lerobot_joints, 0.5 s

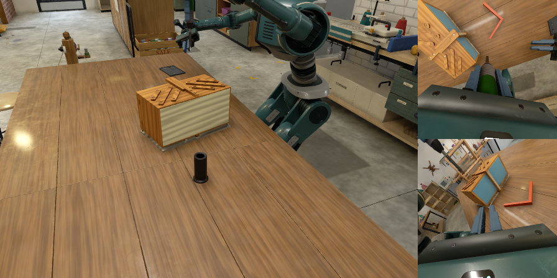R joints 43 63 -48 102 -40 56 -51, 450 -163 960, 9 95 -28, 89 -21 -41, 11. L joints 120 16 -89 80 -63 103 47, 444 35 1143, 1 0 -100, -34 -94 0, 31. Torso joints 347. Base. Camera 506 1301 1373, -9 -84 -53, -99 11 0
{"right_j1.pos": 42.6, "right_j2.pos": 63.1, "right_j3.pos": -48.4, "right_j4.pos": 101.6, "right_j5.pos": -40.5, "right_j6.pos": 56.2, "right_j7.pos": -51.3, "right_grip.pos": 10, "left_j1.pos": 119.6, "left_j2.pos": 16.0, "left_j3.pos": -89.2, "left_j4.pos": 79.7, "left_j5.pos": -63.3, "left_j6.pos": 103.2, "left_j7.pos": 47.1, "left_grip.pos": 28, "t1.pos": 347.3, "forward.pos": 0.0, "left.pos": 0.0, "turn_left.pos": 0.0}

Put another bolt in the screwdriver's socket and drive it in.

{"right_j1.pos": 54.1, "right_j2.pos": 64.9, "right_j3.pos": -59.1, "right_j4.pos": 96.1, "right_j5.pos": -48.4, "right_j6.pos": 61.7, "right_j7.pos": -9.3, "right_grip.pos": 10, "left_j1.pos": 118.8, "left_j2.pos": 27.8, "left_j3.pos": -91.4, "left_j4.pos": 86.9, "left_j5.pos": -64.9, "left_j6.pos": 103.2, "left_j7.pos": 41.7, "left_grip.pos": 1, "t1.pos": 346.5, "forward.pos": 0.0, "left.pos": 0.0, "turn_left.pos": 0.0}
